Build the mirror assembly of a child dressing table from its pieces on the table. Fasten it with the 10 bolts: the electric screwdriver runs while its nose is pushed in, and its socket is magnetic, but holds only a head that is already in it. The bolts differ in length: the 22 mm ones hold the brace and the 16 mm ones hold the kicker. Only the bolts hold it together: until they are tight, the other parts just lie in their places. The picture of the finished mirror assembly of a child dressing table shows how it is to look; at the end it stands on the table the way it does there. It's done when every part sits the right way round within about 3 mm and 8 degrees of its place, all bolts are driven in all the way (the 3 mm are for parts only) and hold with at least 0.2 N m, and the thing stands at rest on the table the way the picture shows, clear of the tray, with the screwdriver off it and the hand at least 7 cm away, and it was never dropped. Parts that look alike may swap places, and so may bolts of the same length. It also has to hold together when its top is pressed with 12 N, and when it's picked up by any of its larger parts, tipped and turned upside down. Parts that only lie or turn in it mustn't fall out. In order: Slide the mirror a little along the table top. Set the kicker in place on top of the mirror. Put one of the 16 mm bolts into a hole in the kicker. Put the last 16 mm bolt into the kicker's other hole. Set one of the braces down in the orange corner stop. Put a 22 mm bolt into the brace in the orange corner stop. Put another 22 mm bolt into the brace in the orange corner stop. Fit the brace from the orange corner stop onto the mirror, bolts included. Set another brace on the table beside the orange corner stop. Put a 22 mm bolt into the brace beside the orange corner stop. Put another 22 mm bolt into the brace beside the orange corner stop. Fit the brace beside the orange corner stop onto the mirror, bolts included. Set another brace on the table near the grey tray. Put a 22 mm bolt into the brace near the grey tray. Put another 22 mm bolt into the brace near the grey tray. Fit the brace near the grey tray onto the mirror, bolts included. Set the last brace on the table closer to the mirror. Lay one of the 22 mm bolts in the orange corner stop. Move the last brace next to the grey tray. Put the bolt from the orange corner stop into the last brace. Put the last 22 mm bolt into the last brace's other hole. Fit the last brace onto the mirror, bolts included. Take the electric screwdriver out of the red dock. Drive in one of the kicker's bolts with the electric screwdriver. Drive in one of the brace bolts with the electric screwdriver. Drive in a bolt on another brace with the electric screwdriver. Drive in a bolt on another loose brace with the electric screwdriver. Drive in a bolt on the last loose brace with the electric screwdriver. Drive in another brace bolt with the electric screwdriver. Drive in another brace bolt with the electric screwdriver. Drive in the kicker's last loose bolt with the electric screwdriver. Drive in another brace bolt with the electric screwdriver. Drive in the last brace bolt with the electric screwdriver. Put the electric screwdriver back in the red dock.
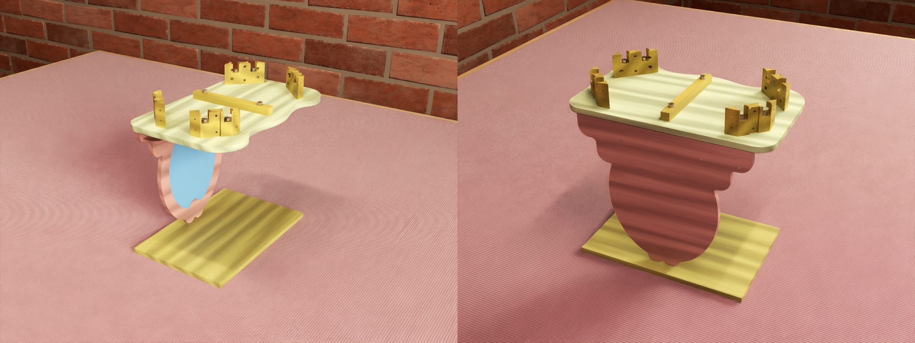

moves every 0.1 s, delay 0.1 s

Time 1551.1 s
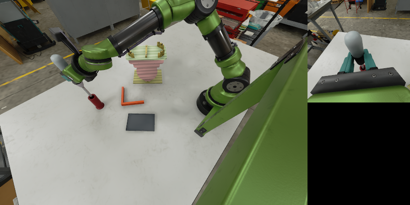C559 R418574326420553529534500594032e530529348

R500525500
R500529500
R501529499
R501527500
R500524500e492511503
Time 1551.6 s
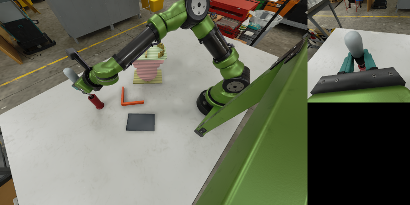C559 R418589326420553529534500594032e527533349

R500519500
R500513500
R500507500
R500504500
R500503499
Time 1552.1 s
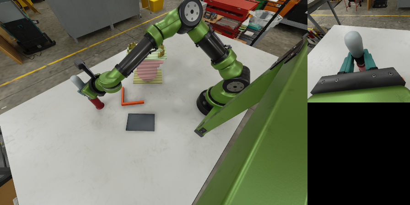C559 R418597326420553529534500594032e524537350

R500503499500500500524
hold
hold
hold
hold
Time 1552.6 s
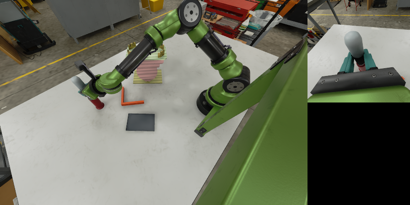C559 R418598326420553529534500594036e523538350

hold
hold
hold
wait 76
R502499500
R505496499
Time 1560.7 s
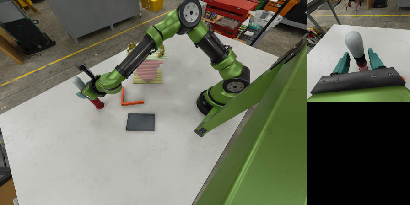C559 R418598325420553529534500594056e523538350

R510492496
R516488494
R519484493
R519481493
R516480494
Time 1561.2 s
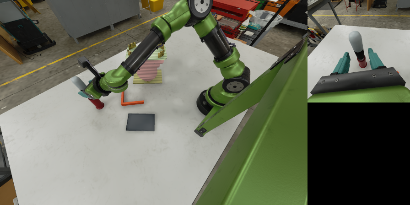C559 R425591323420553529534500594056e528532349

R512481495e512489500
R509485497
R505489498
R503494500
R501497500
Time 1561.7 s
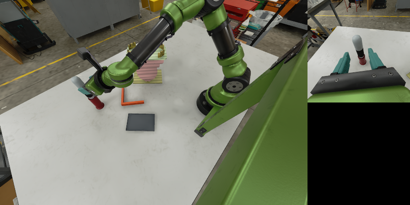C559 R431583321420553529534500594056e534526349

hold
hold
hold
hold
hold
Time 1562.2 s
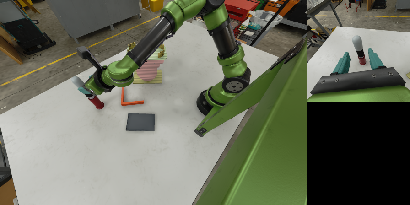C559 R431583321420553529534500594056e534525349

hold
hold
hold
hold
hold
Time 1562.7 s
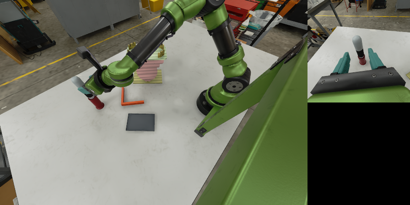C559 R431583321420553529534500594056e534525349

done
